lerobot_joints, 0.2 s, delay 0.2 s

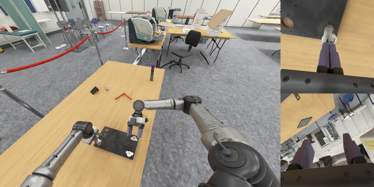R joints 38 56 -55 107 124 -78 -63, 376 -203 956, -44 76 -47, -89 -30 36, 60. L joints 75 1 -101 55 84 -72 79, 596 -30 855, -1 -1 -100, -39 92 -1, 0. Torso joints 381. Base. Head -50 46. Camera 212 -62 1532, 45 -53 -72, -77 -64 0
{"right_j1.pos": 37.7, "right_j2.pos": 56.4, "right_j3.pos": -54.8, "right_j4.pos": 106.5, "right_j5.pos": 123.9, "right_j6.pos": -77.9, "right_j7.pos": -63.1, "right_grip.pos": 64, "left_j1.pos": 74.5, "left_j2.pos": 1.3, "left_j3.pos": -101.2, "left_j4.pos": 55.2, "left_j5.pos": 84.1, "left_j6.pos": -71.7, "left_j7.pos": 79.5, "left_grip.pos": 0, "t1.pos": 381.4, "forward.pos": 0.0, "left.pos": 0.0, "turn_left.pos": 0.0, "pan.pos": -50.1, "tilt.pos": 46.0}

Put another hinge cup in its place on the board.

{"right_j1.pos": 37.7, "right_j2.pos": 56.4, "right_j3.pos": -54.8, "right_j4.pos": 106.5, "right_j5.pos": 123.9, "right_j6.pos": -77.9, "right_j7.pos": -63.1, "right_grip.pos": 64, "left_j1.pos": 72.1, "left_j2.pos": -0.1, "left_j3.pos": -101.6, "left_j4.pos": 51.3, "left_j5.pos": 82.5, "left_j6.pos": -69.9, "left_j7.pos": 78.3, "left_grip.pos": 0, "t1.pos": 381.5, "forward.pos": 0.0, "left.pos": -0.1, "turn_left.pos": 0.0, "pan.pos": -50.0, "tilt.pos": 46.1}
